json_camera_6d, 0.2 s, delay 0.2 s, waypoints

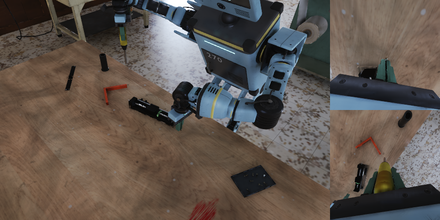R -209 -373 1241, -1 73 69, 0 -69 73, 35. L 63 78 1111, -4 70 72, -72 48 -51, 2. Base. Camera 879, 1 -73 -68
{"right": {"position": [-0.209, -0.373, 1.241], "rotation": [-1.000, -0.003, -0.006, -0.002, -0.685, 0.728], "gripper": 0.035}, "left": {"position": [0.063, 0.078, 1.111], "rotation": [0.694, 0.536, -0.480, -0.718, 0.475, -0.508], "gripper": 0.002}, "base": [0.000, 0.000, 0.000]}

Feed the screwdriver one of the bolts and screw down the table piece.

{"right": {"position": [-0.209, -0.374, 1.241], "rotation": [-1.000, 0.000, -0.008, -0.006, -0.685, 0.728], "gripper": 0.025}, "left": {"position": [0.067, 0.072, 1.103], "rotation": [0.169, 0.664, -0.728, -0.986, 0.114, -0.125], "gripper": 0.000}, "base": [0.000, 0.000, 0.000]}
